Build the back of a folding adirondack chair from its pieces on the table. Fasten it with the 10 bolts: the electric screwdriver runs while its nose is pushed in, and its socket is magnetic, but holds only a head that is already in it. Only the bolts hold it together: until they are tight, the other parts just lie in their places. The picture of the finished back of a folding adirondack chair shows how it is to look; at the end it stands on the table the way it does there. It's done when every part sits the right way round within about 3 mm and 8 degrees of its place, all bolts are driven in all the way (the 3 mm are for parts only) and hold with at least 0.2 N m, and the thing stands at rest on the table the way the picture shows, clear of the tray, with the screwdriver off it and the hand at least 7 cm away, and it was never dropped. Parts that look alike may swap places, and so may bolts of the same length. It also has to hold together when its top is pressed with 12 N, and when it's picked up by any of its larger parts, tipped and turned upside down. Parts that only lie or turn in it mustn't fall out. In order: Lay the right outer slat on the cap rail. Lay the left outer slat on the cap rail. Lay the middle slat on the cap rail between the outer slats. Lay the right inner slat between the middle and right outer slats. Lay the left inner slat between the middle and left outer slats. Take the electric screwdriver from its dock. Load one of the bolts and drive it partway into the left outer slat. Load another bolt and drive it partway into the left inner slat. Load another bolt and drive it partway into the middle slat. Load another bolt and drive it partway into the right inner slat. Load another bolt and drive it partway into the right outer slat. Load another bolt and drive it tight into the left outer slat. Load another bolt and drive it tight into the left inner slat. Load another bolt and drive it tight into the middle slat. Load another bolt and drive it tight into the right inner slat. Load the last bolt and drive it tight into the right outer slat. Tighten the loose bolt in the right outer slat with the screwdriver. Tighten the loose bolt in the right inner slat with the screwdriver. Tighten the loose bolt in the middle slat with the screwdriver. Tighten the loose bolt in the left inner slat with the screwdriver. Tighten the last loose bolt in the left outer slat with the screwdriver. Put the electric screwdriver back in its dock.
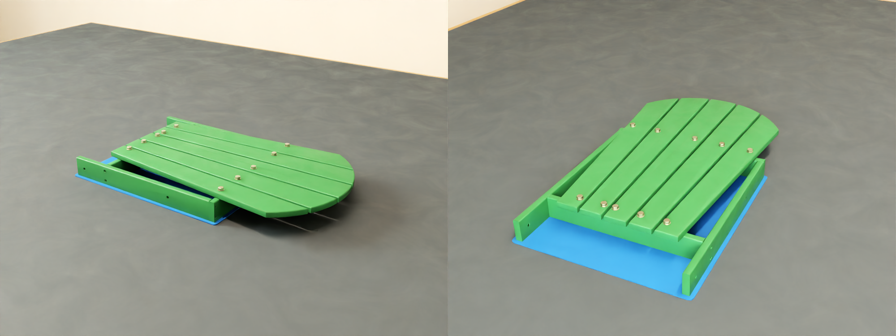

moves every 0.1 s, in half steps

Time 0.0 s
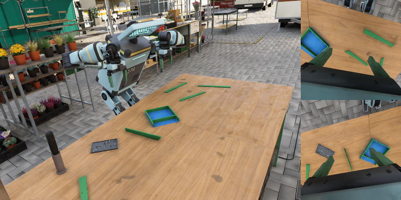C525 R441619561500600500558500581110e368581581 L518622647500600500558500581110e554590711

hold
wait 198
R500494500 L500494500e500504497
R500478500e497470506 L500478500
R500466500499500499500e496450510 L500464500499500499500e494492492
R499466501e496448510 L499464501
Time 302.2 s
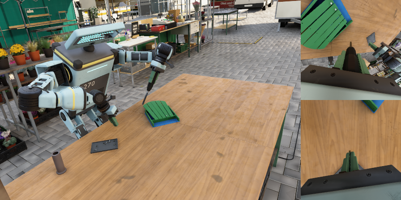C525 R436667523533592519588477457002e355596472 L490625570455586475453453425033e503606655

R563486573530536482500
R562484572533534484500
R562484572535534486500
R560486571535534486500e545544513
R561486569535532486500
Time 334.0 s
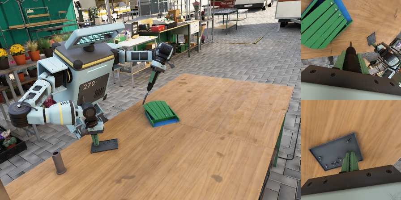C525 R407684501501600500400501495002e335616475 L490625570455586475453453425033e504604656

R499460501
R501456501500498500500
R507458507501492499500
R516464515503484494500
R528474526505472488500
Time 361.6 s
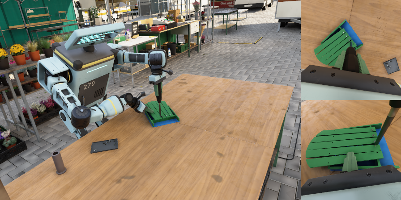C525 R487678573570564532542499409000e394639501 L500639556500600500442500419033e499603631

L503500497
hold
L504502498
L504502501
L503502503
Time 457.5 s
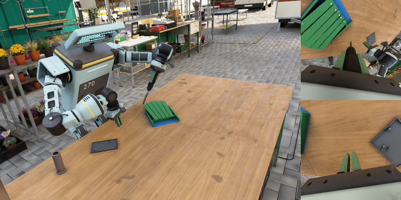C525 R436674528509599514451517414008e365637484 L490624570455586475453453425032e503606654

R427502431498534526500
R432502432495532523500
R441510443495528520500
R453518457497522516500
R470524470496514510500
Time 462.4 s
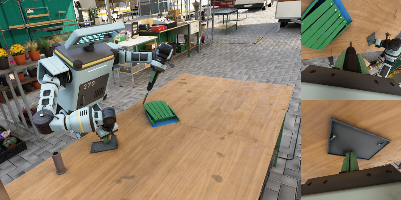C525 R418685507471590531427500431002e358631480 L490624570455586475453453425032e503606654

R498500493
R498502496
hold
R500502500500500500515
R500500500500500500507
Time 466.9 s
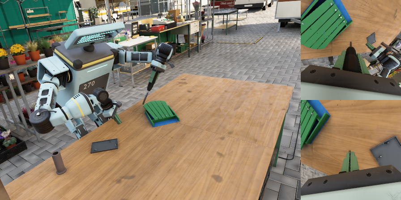C525 R440668529534592520486526404002e356629479 L490624570455586475453453425032e503606654

R561482569498456460500
R563482568495456458500e532518513
R561484564492458458500
R561484564491460457500
R560482565489462455500
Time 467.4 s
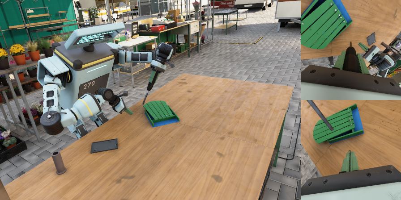C525 R457663548557575533533515407002e365635483 L490624570455586475453453425032e503606654

R554486560490470461500
R548492549490478469500e531516520
R541500535495486479500
R532504524497492489500
R519506515
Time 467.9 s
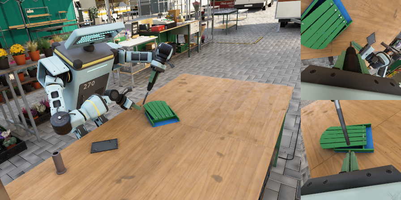C525 R469662558566565538550500413002e373639488 L490624570455586475453453425032e503606654

R512504508
R506504503
hold
hold
R500500500
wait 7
L497500500
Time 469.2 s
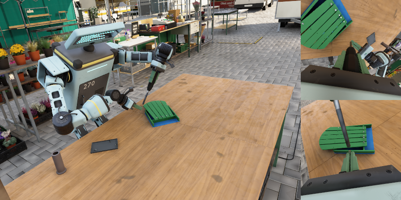C525 R470662559566565538549500413002e375640489 L490624570455586475453453425032e503606654

L496504499
L493506499
R500498500 L493506499
L494508497
L496508496
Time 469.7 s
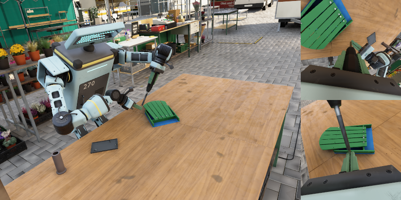C525 R470662559566565538549500413002e375640489 L488626569455586475453453425032e503607654

L494508497
L494508497
L494508497
hold
R501494501 L496506499
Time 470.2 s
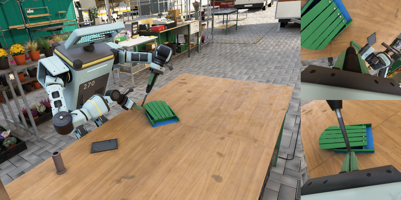C525 R469663559566566537549500413002e375640489 L488628569455586475453453425032e503608654

L497506497
L496506499
L497506500
L496506502
L494506500
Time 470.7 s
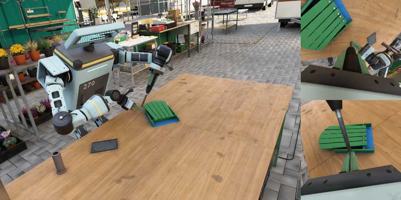C525 R469663559565566537549500413002e375640489 L488628569455586474453453425032e503608655

R503492503501500496500
L494506497
L494506497
hold
L494506497
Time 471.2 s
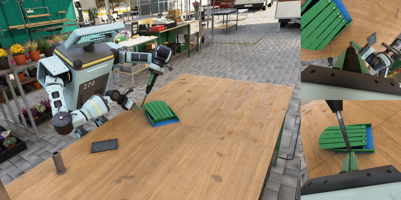C525 R469663559566565537549500413001e375640489 L487628569455586475453453425032e503609654

L496506496
hold
L497506497
L499506499499500501500
L497506500
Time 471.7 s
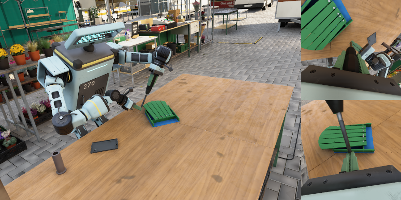C525 R469663558566565537549500413001e375640489 L487629568455586475453453425032e503609654

L497502500
L499498501
L499496501
hold
hold
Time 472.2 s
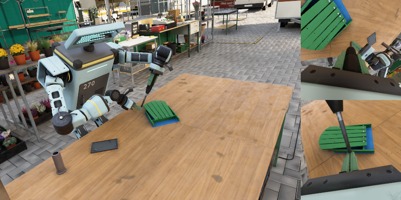C525 R469663559566565537549500413001e375640489 L487628569455586475453453425032e503609654

hold
hold
Le495524490
hold
hold
hold
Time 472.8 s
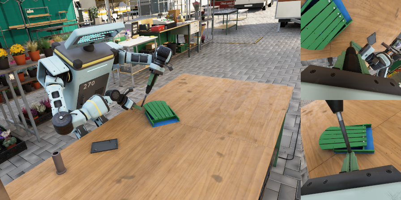C525 R469663559566565537549500413001e375640489 L487628569455586474453453425032e502611653

hold
hold
L499502499
hold
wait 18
R501498501501500499521
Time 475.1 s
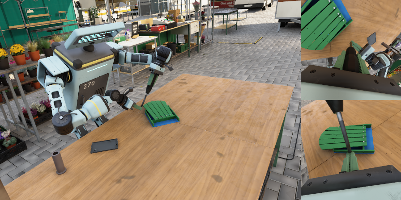C525 R469663559566565537549500413001e375640489 L487628569455585475453453425032e502611653

hold
hold
hold
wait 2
R499500499
R496498499 L503494503
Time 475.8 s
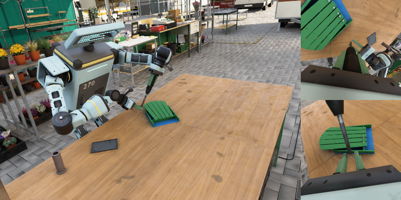C525 R470662559567564538549500413022e374640489 L487629568455585475453453425032e502612653

R493494496 L504490504
R488492495499500501500 L509482508
R487494499499500501478 L515478513503500497500
R497502516497502506500 L521480524505500491500
R509512532496504507500 L526490537509500484500
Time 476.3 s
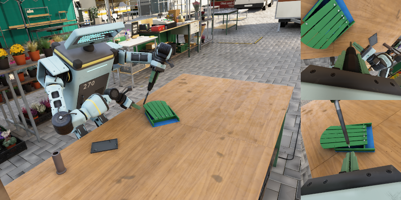C525 R468662560565567536548500412000e374640489 L491625573459588477451457424032e503609654

R527520554493504510500e566510538 L531506552514500475500e504474534
R540528566494506513500 L533516562517500469500e504464547
R547528573494506513500 L533522568518500465500e501462552
R545530573492506515500 L532522569520500466500e498462550
R538530562492506512500 L527522562518500471500
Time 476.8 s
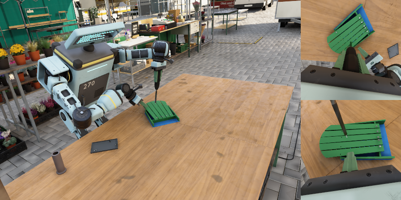C525 R479669578558576529544500410000e395642504 L500630590487599493443487419032e503600666

R531532550495506509500 L525522553516500474500
R520532532497504506500 L519522536512500481500
R511526518 L510518522507500490500
R503518506 L502512510
R500512503500500500500 L500506503501500499500
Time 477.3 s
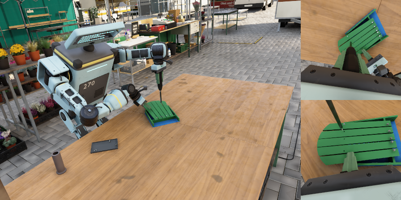C525 R483676584556579526542500409000e401645513 L503635597499600500442499419032e503600672

R500508500
R500506500
R499506499
R499508499
R500506500
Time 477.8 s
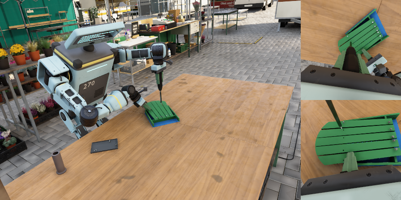C525 R483678584556579526542500409000e401645514 L503636597499600501442500419032e503600672

R501506499
hold
hold
hold
hold
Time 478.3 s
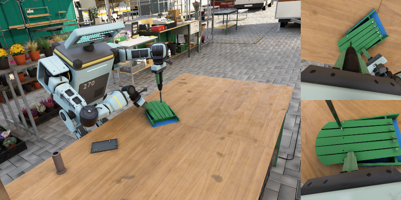C525 R483678584556579526542500409000e400646514 L503636597499600501442500419032e503600672

hold
hold
hold
hold
hold
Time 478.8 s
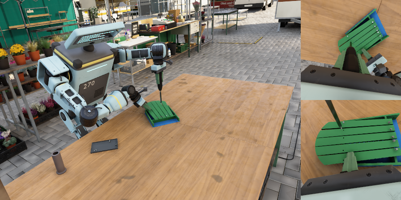C525 R483678584556579526542500409000e400646514 L503636597499600501442500419032e503600672

hold
L501500499
L504504498
L506508497
L506508497
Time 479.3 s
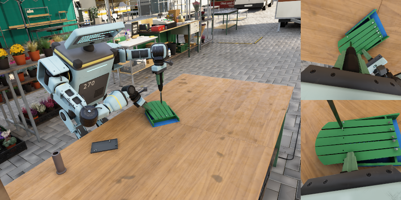C525 R483678584556579526542500409000e400646514 L504637597499600500442500419032e503601671

L504506498
hold
L500502500
L500502500
L500502500
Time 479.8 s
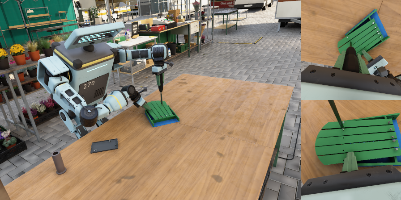C525 R483678584556579526542500409000e400646514 L504638597499600501442500419032e503601671

L500502500
L500502500
L500502500
L500502500
hold
